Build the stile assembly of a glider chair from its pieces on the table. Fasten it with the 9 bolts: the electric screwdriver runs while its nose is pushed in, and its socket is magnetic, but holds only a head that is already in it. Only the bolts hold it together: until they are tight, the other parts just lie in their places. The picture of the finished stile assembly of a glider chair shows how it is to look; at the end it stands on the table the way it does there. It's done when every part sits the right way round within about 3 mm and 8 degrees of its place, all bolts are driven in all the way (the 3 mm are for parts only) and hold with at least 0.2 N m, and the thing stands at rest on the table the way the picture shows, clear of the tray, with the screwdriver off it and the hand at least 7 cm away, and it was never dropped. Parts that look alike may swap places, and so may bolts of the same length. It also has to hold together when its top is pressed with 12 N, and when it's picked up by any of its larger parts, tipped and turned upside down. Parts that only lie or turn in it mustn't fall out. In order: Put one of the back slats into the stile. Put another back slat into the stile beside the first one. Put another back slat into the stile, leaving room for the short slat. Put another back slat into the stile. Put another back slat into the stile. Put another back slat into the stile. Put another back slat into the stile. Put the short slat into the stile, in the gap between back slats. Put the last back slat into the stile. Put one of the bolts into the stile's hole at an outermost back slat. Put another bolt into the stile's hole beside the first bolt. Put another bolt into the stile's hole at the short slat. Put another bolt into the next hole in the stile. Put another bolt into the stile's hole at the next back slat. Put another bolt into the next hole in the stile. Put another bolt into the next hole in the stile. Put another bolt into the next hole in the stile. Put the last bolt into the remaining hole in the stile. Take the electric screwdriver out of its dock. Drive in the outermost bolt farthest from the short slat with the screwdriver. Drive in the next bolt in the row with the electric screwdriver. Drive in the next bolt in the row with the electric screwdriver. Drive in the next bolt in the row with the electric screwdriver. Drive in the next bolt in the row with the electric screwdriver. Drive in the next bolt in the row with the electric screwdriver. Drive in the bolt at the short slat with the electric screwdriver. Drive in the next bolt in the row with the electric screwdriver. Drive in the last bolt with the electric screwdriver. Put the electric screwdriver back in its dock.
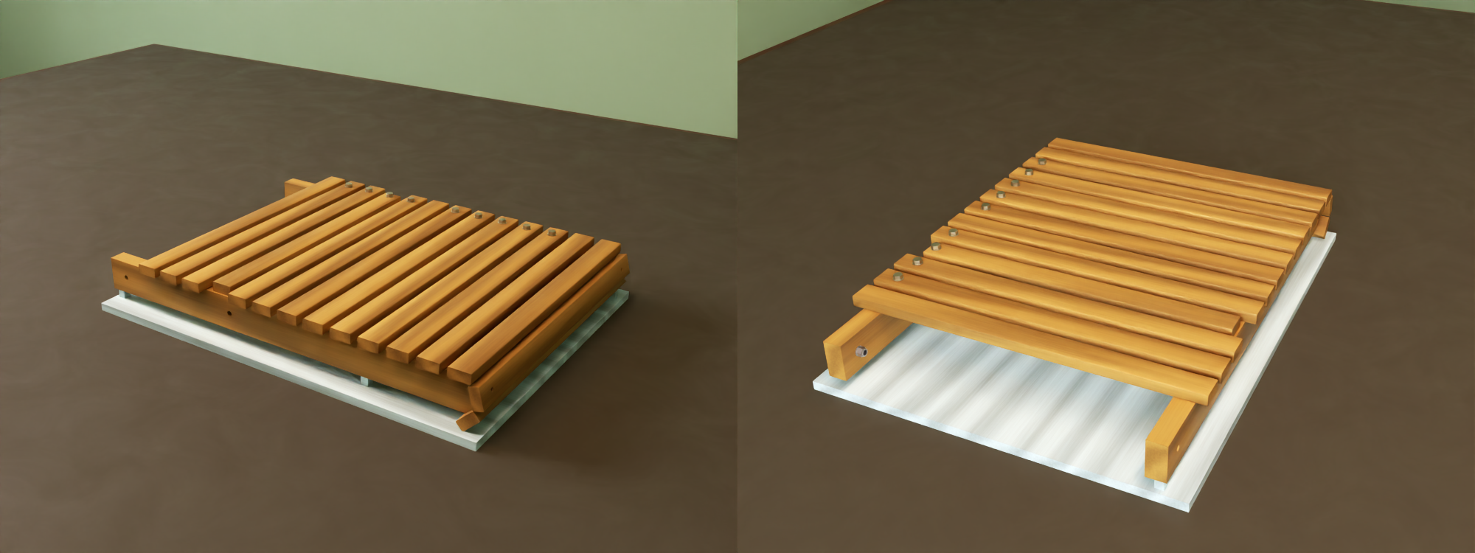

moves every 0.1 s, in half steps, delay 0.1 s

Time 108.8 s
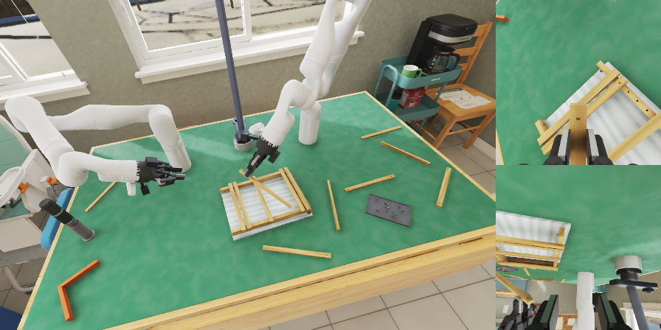C546 R424657391573557537451506587042e309594411 L491658387447582481536543583015e573533437

R443514517487492511500 L484532512496528470500
R437516517484492512497 L482536512497534468500
R427518517482490513500 L479540517498540464500
R417518520481488515500 L476546518501546461500
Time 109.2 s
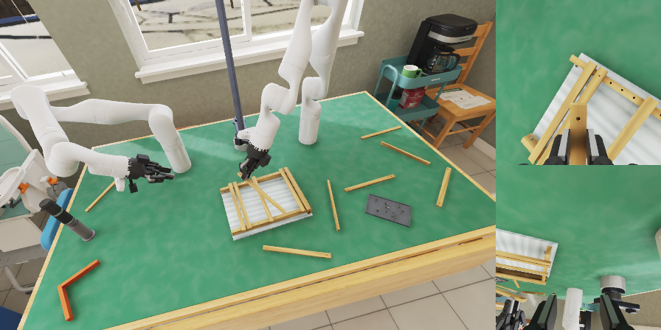C546 R411660395566567533446512583041e307590423 L487665390462592489563534570015e556533437

R408520524480488519500 L476550520503550459500
R402522528477488521500 L476552518507550462500
R399522532478486519500 L479546517507542467500
R400520530480484519500 L482536513507534475500
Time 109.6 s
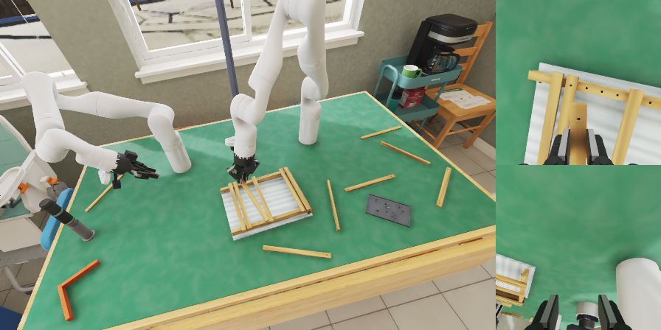C546 R391664400554579527437517576039e306586441 L482675393486599501589512544015e537539431

R402518530479484521500 L487524511505526483500
R404518529479484521500 L492518506505516489500
R404520531481484522500
R402522528481484522504 L498504501501502498500
